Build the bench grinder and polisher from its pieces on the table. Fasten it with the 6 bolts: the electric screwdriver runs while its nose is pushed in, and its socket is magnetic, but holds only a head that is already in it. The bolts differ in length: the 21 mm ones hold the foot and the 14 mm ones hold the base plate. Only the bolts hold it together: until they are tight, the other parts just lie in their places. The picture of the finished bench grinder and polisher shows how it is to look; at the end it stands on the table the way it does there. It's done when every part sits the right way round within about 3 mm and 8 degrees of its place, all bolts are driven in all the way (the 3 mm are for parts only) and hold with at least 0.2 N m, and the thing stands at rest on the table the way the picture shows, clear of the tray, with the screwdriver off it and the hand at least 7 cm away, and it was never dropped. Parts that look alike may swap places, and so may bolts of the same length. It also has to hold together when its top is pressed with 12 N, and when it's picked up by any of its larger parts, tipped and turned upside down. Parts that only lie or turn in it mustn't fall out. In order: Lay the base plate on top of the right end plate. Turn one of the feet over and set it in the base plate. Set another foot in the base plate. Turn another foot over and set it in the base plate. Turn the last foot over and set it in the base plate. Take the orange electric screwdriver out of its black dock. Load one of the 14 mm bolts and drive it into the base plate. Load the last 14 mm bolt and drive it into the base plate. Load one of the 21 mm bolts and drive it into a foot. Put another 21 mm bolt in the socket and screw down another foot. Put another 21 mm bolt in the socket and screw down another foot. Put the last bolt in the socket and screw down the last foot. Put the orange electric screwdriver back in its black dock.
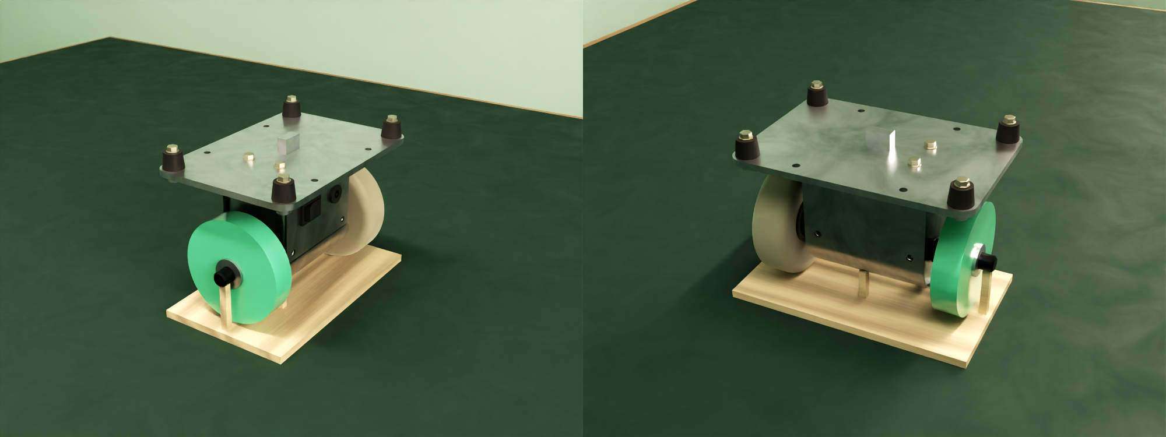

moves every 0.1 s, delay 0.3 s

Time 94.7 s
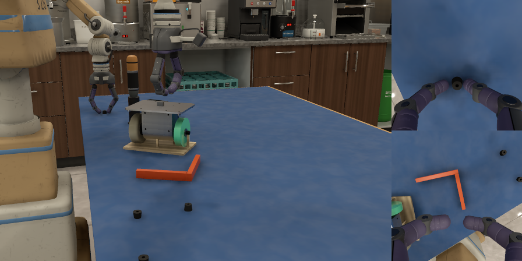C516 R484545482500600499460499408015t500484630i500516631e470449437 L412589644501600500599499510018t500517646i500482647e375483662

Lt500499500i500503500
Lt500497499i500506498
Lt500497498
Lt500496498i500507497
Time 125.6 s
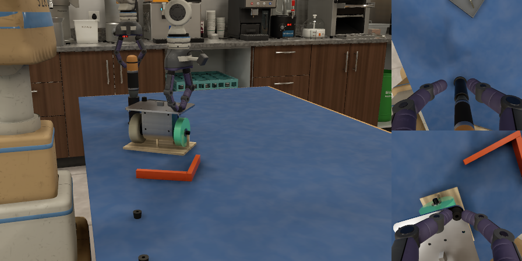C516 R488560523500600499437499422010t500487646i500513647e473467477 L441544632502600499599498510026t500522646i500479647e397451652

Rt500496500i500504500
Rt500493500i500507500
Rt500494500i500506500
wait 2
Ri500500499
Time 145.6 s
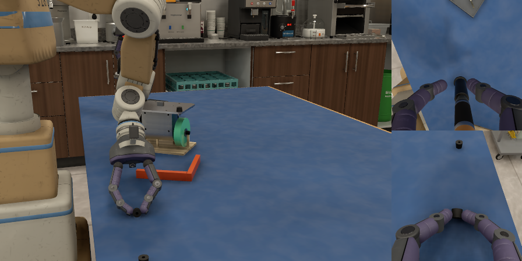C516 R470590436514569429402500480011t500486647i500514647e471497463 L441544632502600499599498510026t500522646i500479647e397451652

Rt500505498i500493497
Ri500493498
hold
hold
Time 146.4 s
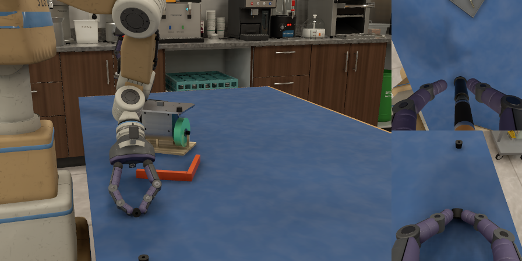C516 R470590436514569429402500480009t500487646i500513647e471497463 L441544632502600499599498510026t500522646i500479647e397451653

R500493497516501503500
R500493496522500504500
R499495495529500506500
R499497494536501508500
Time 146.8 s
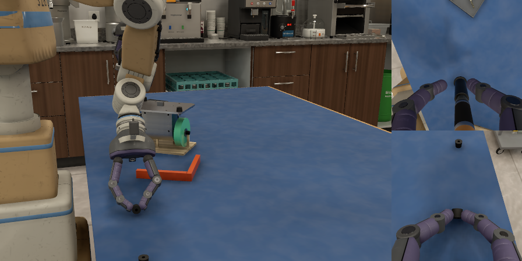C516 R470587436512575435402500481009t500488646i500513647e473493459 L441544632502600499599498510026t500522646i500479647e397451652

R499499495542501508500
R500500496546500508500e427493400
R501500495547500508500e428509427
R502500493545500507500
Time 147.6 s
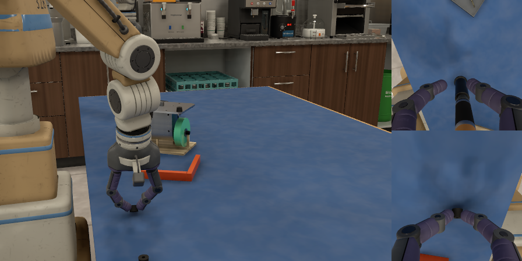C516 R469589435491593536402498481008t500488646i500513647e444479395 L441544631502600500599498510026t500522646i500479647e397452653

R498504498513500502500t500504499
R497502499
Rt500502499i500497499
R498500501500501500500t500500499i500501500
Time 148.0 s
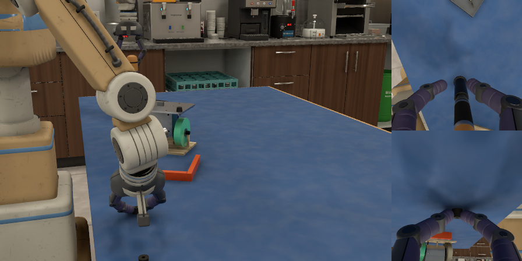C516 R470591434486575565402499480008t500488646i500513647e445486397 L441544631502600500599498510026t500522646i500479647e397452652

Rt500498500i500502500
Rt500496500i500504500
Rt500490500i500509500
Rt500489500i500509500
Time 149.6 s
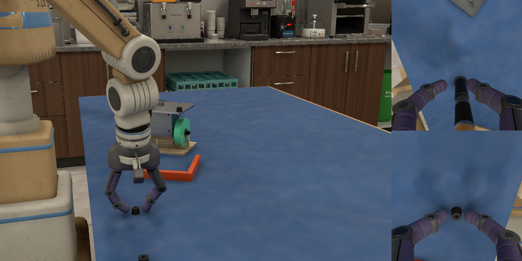C516 R470590436496598518402499481023t500479646i500519646e444481396 L441544631502600500599499510026t500522646i500479647e397452652

R499499500498500500500
hold
hold
R499499501
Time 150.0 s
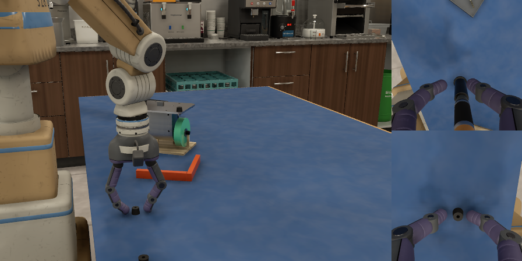C516 R470590436500600499402499480026t500478646i500521646e451482401 L441544631502600500599498510026t500522646i500479647e397452652

hold
hold
R499499500
Rt500505500i500496501
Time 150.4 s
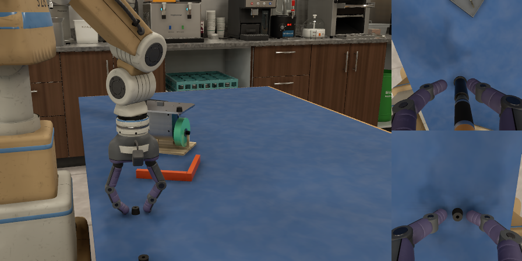C516 R470590436499600499402499481026t500478646i500521646e451482402 L441544631502600500599498510026t500522646i500479647e397452652

hold
Rt500506500i500495500
Rt500506500i500494500
Rt500506500i500494500
Rt500506500i500494500
Rt500502499i500496499
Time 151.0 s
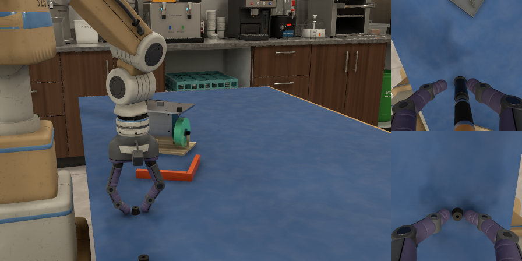C516 R470590436499600499402499481018t500483646i500518647e451482402 L441544631502600500599498510026t500522646i500479647e397452652

Rt500503498i500494497
hold
Rt500506498i500493497
Ri500493498
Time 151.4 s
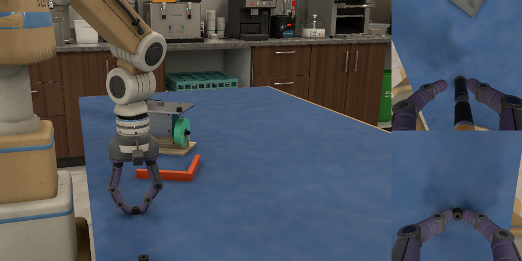C516 R470590436499600499402499481011t500487647i500514648e451482402 L441544632502600500599498510026t500522646i500479647e397452652

hold
hold
hold
R499498500
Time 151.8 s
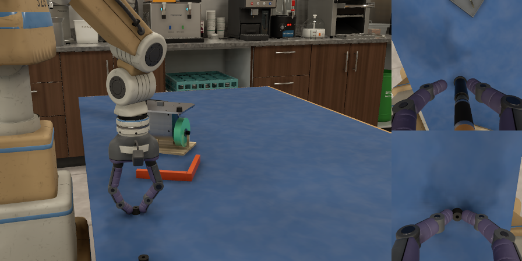C516 R470590436499600499402499481010t500487646i500514647e451482402 L441544631502600500599498510026t500522646i500479647e397452652

R499496500
R499492501
R498486503
R496481510
R495480524
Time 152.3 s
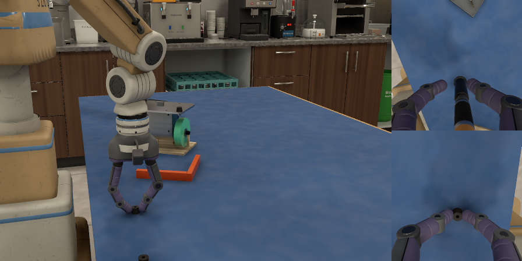C516 R470589436499600499402499481010t500488646i500514647e451482402 L441544631502600500599498510026t500522646i500479647e397452652

R494480537
R491481545e528496529
R490482549
R489483552
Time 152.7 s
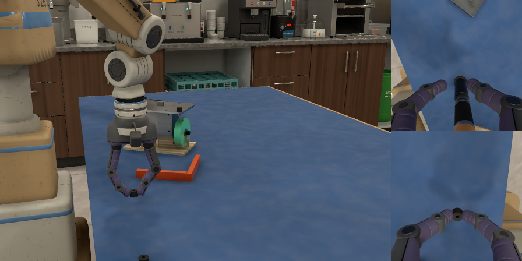C516 R469583441500600499402499481010t500488646i500514647e452480402 L441544631502600500599498510026t500522646i500479647e397452652

R489485550
R489484551
R489484551e524490555
R490484551e520483559
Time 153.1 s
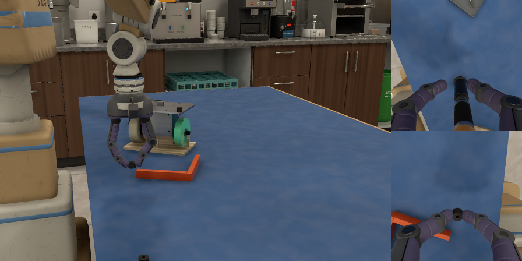C516 R464575464500600499402500481010t500488646i500514647e464479416 L441544632502600500599499510026t500522646i500479647e397451652

R490485549
R490486549e507486555
R492486549e502481555 Le502501499
R494483552
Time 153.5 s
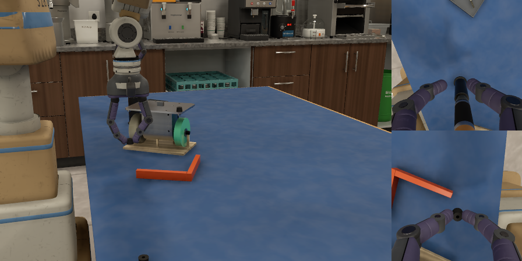C516 R461569483500600498402500481010t500488646i500514647e474475440 L441544632502600500599499510026t500522646i500479647e397452652

R494483550
R493481550e490485547
R490483549e486481547 Le503500499
R491484548
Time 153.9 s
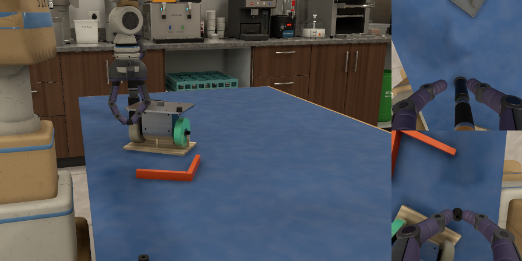C516 R458564505500600498402499481010t500488646i500514647e476468463 L441545632501600499599499510026t500522646i500479647e397452653

R491489542
R493495530
R495502517
R498503506t500504498
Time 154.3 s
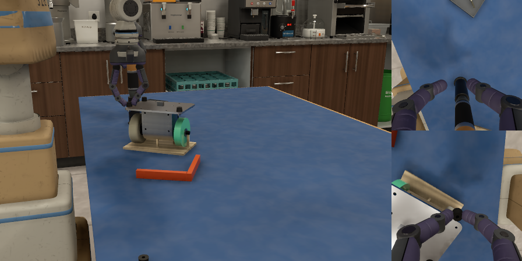C516 R454556529499600498402499481010t500488646i500514647e470462483 L441544632502600499599498510026t500522646i500479647e397452653

hold
Rt500504499
hold
R499499499
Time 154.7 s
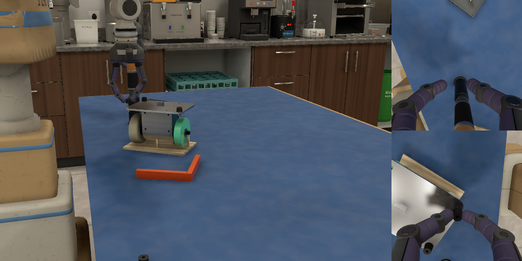C516 R452557536499600498402499481010t500488646i500514647e466463491 L441544632502600499599498510026t500522646i500479647e397451652

hold
hold
hold
hold
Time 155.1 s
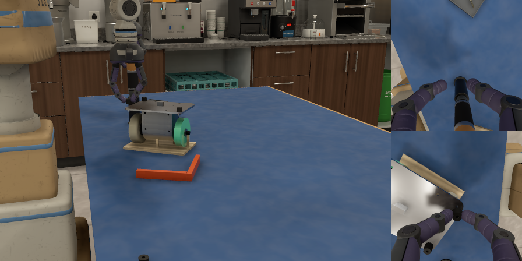C516 R452557536500600499402499481010t500487647i500514647e466463491 L441544632502600499599498510026t500522646i500479647e397451652

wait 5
R499500498
R500501496
R500504496
R499506496
R499505497
R499502498
hold
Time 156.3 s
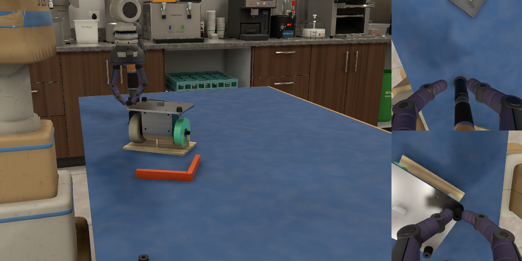C516 R453558535500600498402499481010t500487647i500514647e467464491 L441544632502600499599498510026t500522646i500479647e397451652

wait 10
Rt500505498
Rt500504498i500495498
Rt500501499i500498499
Rt500499500i500501500
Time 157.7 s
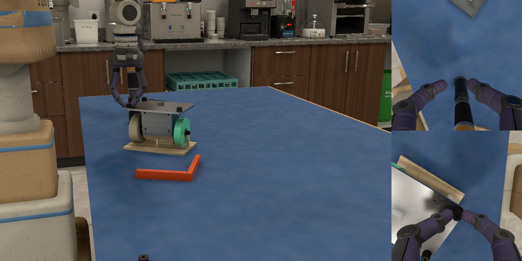C516 R453560535500600499402499481010t500487647i500514647e467465490 L441544632502600499599498510026t500522646i500479647e397451652

Rt500497500i500503500
Rt500495500i500505500
Rt500491500i500508500
Rt500493500i500505500
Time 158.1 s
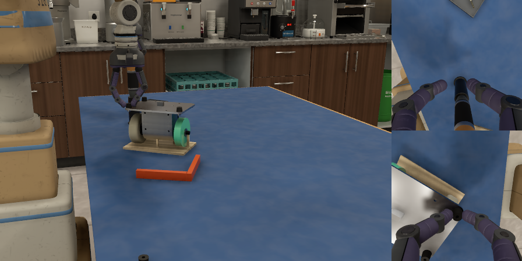C516 R453560535500600499402499481012t500487646i500515647e467465490 L441544632502600499599498510026t500522646i500479647e397451652

Rt500497499i500502499
hold
hold
hold
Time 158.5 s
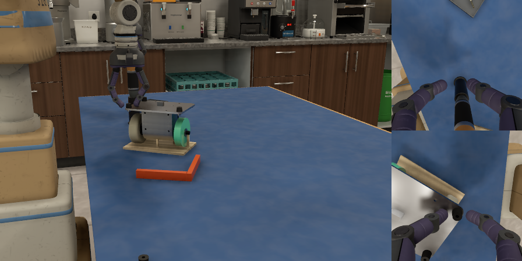C516 R453560535500600499402499481026t500479647i500521647e467465490 L441544632502600499599498510026t500522646i500479647e397451652

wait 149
R499498499 L499497499
R499495498 L499494498
R499489498 L499487498
R499480498 L500475498
R499477498 L501464498
R499483498 L499462498
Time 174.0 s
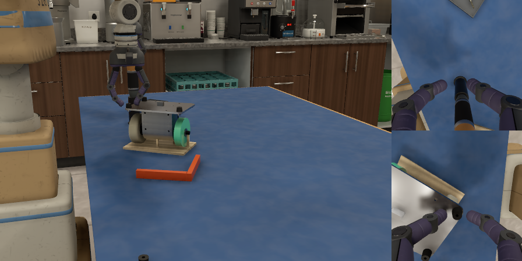C516 R453559534500600499402499481026t500479646i500521646e467464490 L441543632502600499599498510026t500522646i500479647e397451652

R499491499 L498468498
L499480499e498487494
R500498499e498496501 L499490499
hold
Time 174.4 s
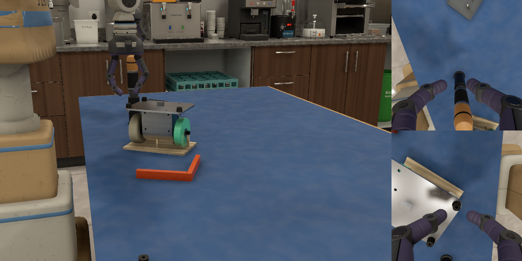C516 R452551534500600499402499481026t500479646i500521646e467459489 L441529632502600499599498510026t500522646i500479647e394445652

hold
hold
L499499499
hold
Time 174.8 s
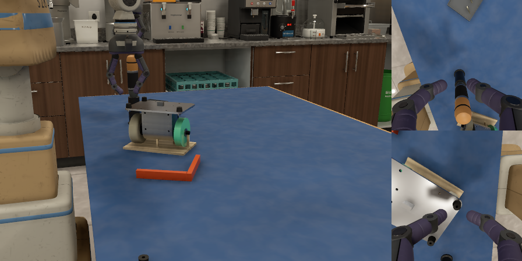C516 R453551534500600499402499481026t500479646i500521646e466458489 L441526632502600499599498510026t500522646i500479647e392442650

hold
B500493500
B500479500
B500465500
B501453500
B501447500
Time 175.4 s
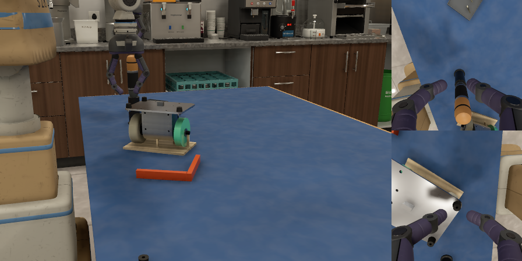C516 R453551534500600498402499481026t500479646i500521646e467458488 L441526631502600499599498510026t500522646i500479647e393442649

B501448499
B500454499
B500467500
B500482500
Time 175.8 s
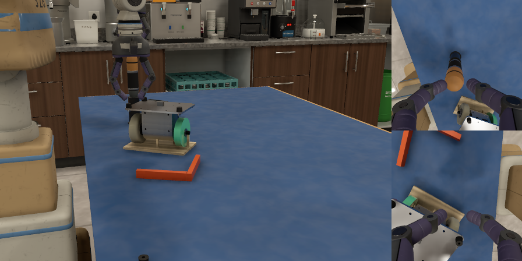C516 R459551512499600499402499481026t500479646i500521646e472458470 L448526610501600500599499510026t500522646i500479647e399441632

hold
hold
hold
hold
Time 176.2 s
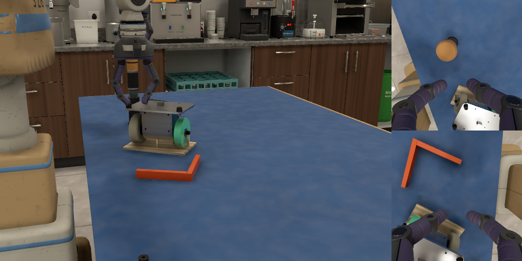C516 R462551501499600499402499481026t500479646i500521646e476458457 L451525598502600500600499510026t500522646i500479647e402442618

L500497496
hold
hold
hold
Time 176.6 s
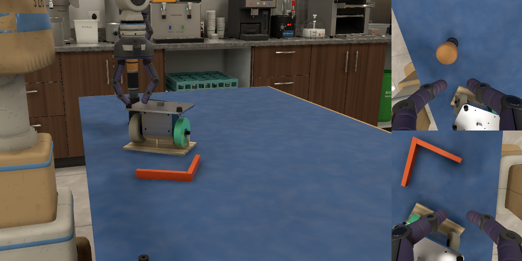C516 R462551502500600498402499481026t500479646i500521646e476458457 L451526599502600499599498510026t500522646i500479647e402442618

hold
R499499498
hold
hold
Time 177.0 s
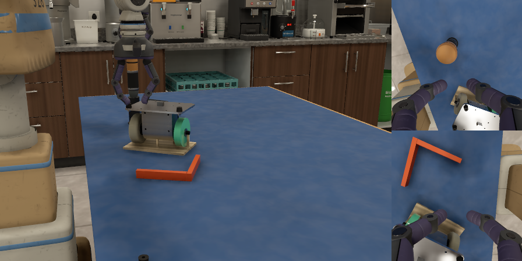C516 R462551502500600498402499481026t500479646i500521646e476458457 L451526599502600499599498510026t500522646i500479647e402442618

R500499497
R500500494
R500502484
R501505469
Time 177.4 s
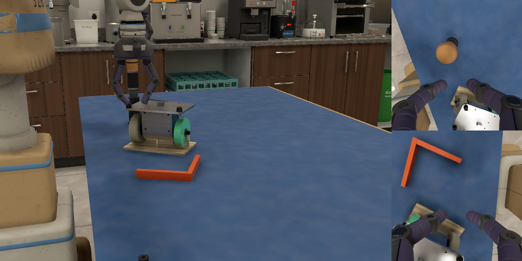C516 R462551502500600499402499481026t500479646i500521646e476458457 L451526599502600499599498510026t500522646i500479647e402442618

R502509457
R504513450
R506515447
R507514447
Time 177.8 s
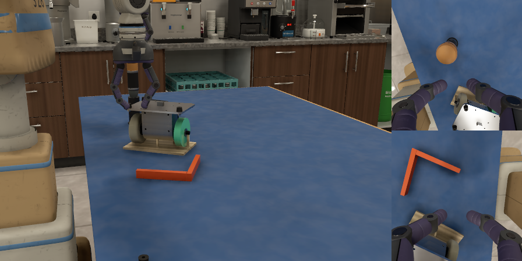C516 R463553493500600499402500481026t500479646i500521646e479459451 L451526599502600499599498510026t500522646i500479647e402442618

R507514446e506507453
R506513447
R507512446
R507513447
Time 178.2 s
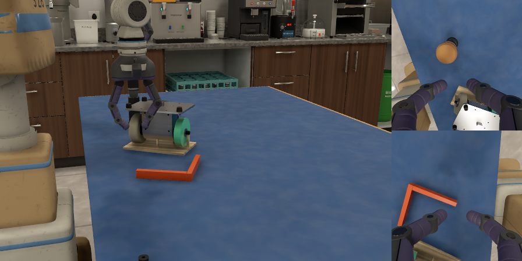C516 R466559471500600499402499481026t500479646i500521646e484463432 L451526599502600499599498510026t500522646i500479647e402442618

R507513447
R506512448
R506512449
R506513450e474513447
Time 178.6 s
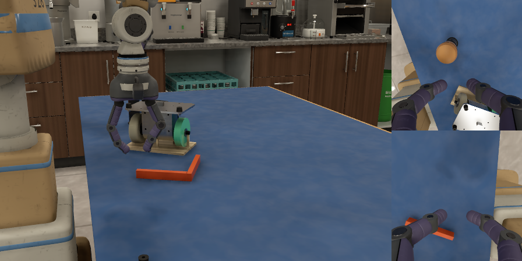C516 R469565449499600499402499481026t500479646i500521646e484466409 L451526599502600499599498510026t500522646i500479647e402442618

R506513449
R506512447
R506511449e463511459
R507511450
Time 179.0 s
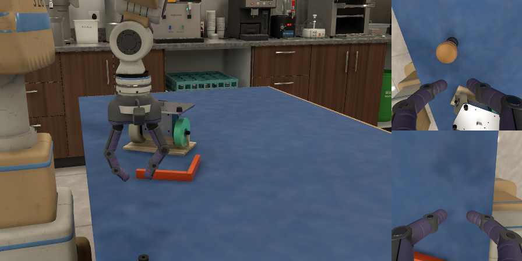C516 R472571427499600499402499481026t500479646i500521646e475471386 L451526599502600499599499510026t500522646i500479647e402442618

R507511451
R506511456
R504508466
R502504480
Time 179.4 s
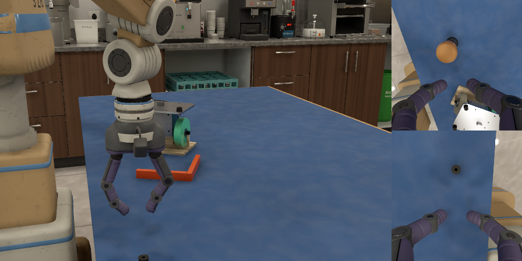C516 R475577405499600499402499481026t500479646i500521646e459476367 L451526599502600499599498510026t500522646i500479647e402442618

R500500492
hold
hold
hold
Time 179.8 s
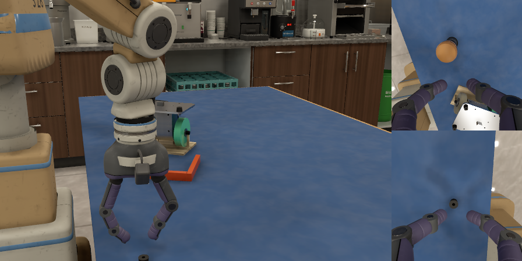C516 R477580393499600499402499481026t500479646i500521646e451476361 L451526599502600500599498510026t500522646i500479647e402442618

hold
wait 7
R499499500498500499500
R499500501493500498500
R499503502484500497500
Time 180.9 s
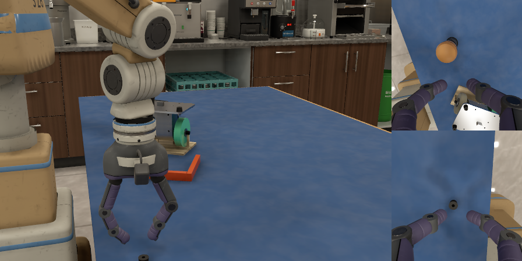C516 R477580393499600499402499481026t500479646i500521646e450476361 L451526599502600500599498510026t500522646i500479647e402442618

R499505504476500496500
R499507506470500495500
R500509508467500494500e564525593
R500510507467499493500e551529609
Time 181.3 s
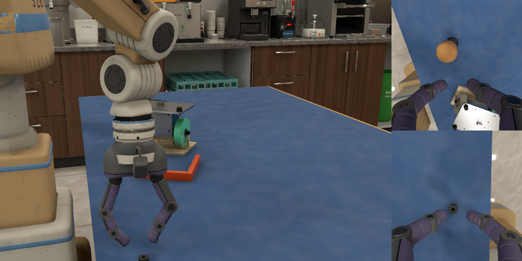C516 R477581392502599483402499481026t500479646i500521646e456477365 L451525599502600500599498510026t500522646i500479647e402442618

R501509505470499493500e529529606
R501509503478500494500e510527580
R501509503487500496500
R500510501493500498500
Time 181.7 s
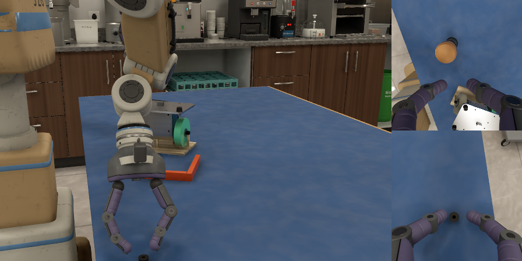C516 R478584394509584446402498481026t500479646i500521646e480486399 L451526599502600500599499510026t500522646i500479647e403441618

R499508500
R499504500
hold
R499500499
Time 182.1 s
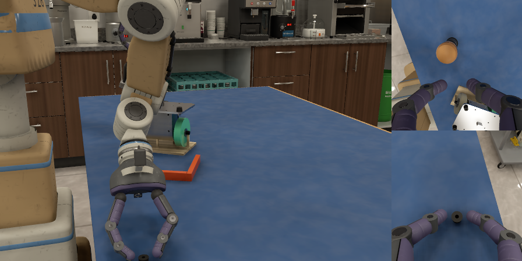C516 R478588395514569429402500481026t500479646i500521646e481496422 L451526599502600499599498510026t500522646i500479647e402442618

hold
R499499499
hold
hold
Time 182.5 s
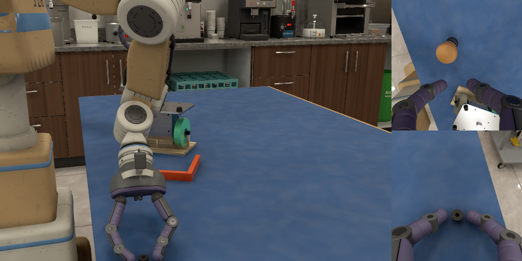C516 R478589395514568428402500481026t500479646i500521646e481497423 L451526599502600499599498510026t500522646i500479647e402442618

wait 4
R499500500
R498501500
R498500500
hold
hold
Rt500504500i500496500
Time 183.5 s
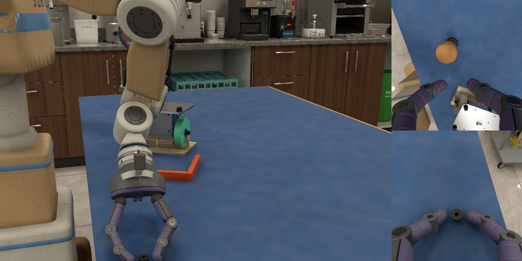C516 R478590395514568428402500481026t500478646i500521646e481498423 L451526599502600499599498510026t500522646i500479647e402442618

hold
Rt500504500i500496500
Rt500504500i500496500
Rt500504500i500496500
Rt500504500i500496500
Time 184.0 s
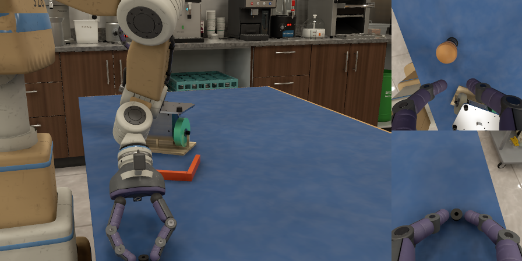C516 R478590395514568428402500481020t500482646i500518646e481498423 L451526599502600499599498510026t500522646i500479647e402442618

Rt500501500i500496500
Rt500502499i500496498
Ri500496498
Rt500504499i500495498
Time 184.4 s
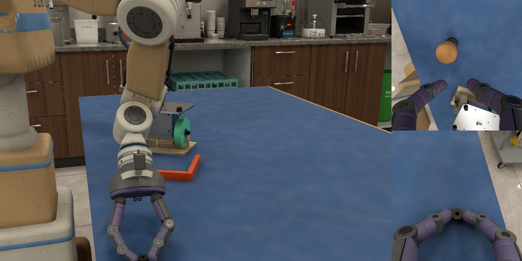C516 R478590395514568428402500481013t500485646i500515647e481498423 L451526599502600499599498510026t500522646i500479647e402442618

R499500499
hold
hold
R499499499
hold
